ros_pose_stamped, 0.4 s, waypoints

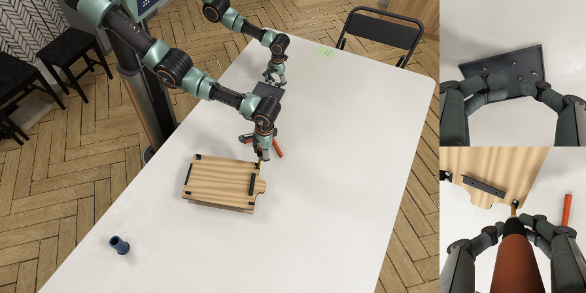R 625 -183 193, -2 2 -100, -71 71 3, 18, tips 0 -18 145, 12 16 146, -12 18 145. L 468 297 50, 0 0 -100, 97 -23 0, 11, tips 0 14 130, 12 -13 131, -12 -14 130. Base. Camera 828 -720 1088, -32 45 -83, 86 52 -5
right_pose: {position: {x: 0.6253, y: -0.1828, z: 0.1930}, orientation: {x: 0.383, y: -0.924, z: -0.013, w: 0.004}}
right_gripper: {position: 0.0181}
right_thumb: {thumb_x: 0.0000, thumb_y: -0.0179, thumb_z: 0.1451}
right_index: {index_x: 0.0115, index_y: 0.0161, index_z: 0.1462}
right_middle: {middle_x: -0.0115, middle_y: 0.0185, middle_z: 0.1455}
left_pose: {position: {x: 0.4681, y: 0.2974, z: 0.0502}, orientation: {x: -0.784, y: -0.621, z: 0.001, w: 0.002}}
left_gripper: {position: 0.0109}
left_thumb: {thumb_x: 0.0000, thumb_y: 0.0145, thumb_z: 0.1295}
left_index: {index_x: 0.0115, index_y: -0.0134, index_z: 0.1306}
left_middle: {middle_x: -0.0115, middle_y: -0.0137, middle_z: 0.1304}
base: {forward: 0.0000, left: 0.0000, turn_left: 0.000}

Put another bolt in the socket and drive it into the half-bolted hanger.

right_pose: {position: {x: 0.6237, y: -0.1824, z: 0.1925}, orientation: {x: 0.383, y: -0.924, z: -0.015, w: 0.004}}
right_gripper: {position: 0.0032}
right_thumb: {thumb_x: 0.0000, thumb_y: 0.0147, thumb_z: 0.1264}
right_index: {index_x: 0.0115, index_y: -0.0070, index_z: 0.1362}
right_middle: {middle_x: -0.0115, middle_y: -0.0090, middle_z: 0.1316}
left_pose: {position: {x: 0.4686, y: 0.2973, z: 0.0500}, orientation: {x: -0.784, y: -0.621, z: 0.001, w: 0.002}}
left_gripper: {position: 0.0114}
left_thumb: {thumb_x: 0.0000, thumb_y: 0.0139, thumb_z: 0.1299}
left_index: {index_x: 0.0115, index_y: -0.0135, index_z: 0.1307}
left_middle: {middle_x: -0.0115, middle_y: -0.0138, middle_z: 0.1303}
